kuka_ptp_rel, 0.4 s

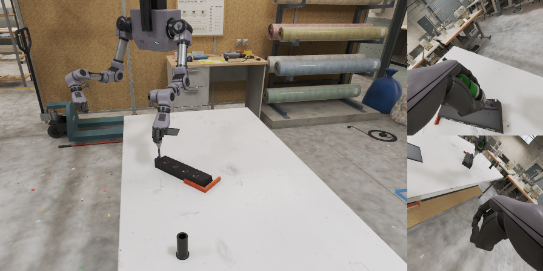R joints 13 8 94 40 -87 -55, 503 -228 142, 0 0 -100, 49 87 0, 0, tips 16 41 108, 21 50 109, 5 44 70, -11 40 62, -27 38 56. L joints 26 14 70 5 -60 16, 629 408 166, 3 -5 -100, -95 -32 -1, 28, tips 15 -21 124, 22 -63 124, 5 -63 124, -12 -43 56, -28 -40 51. Torso joints 563. Base. Camera 1670 1159 831, -81 -38 -45, -44 90 2

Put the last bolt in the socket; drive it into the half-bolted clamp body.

R: GRIP(0.3)
L: GRIP(13.1)
